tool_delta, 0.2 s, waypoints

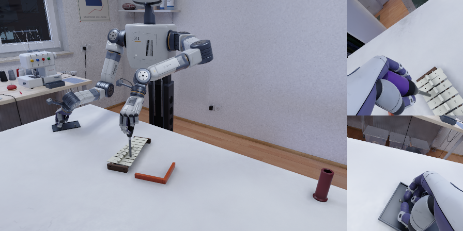R -663 611 1302, -27 95 -17, -56 0 83, 0, tips 17 36 106, 19 58 108, 6 44 74, -10 41 66, -22 39 60. L -182 448 941, 0 100 1, 35 -1 94, 27, tips 16 -23 124, 24 -65 125, 7 -65 125, -10 -44 56, -22 -42 51. Base. Camera 617, 0 38 93, 100 -1 0

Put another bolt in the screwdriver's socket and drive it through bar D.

R501500504500500501500t500500500i500500500m500500499r500500500l500501500 L500501498500500500485t503465487i497516495m499514495r500500500l500500501 B500500500
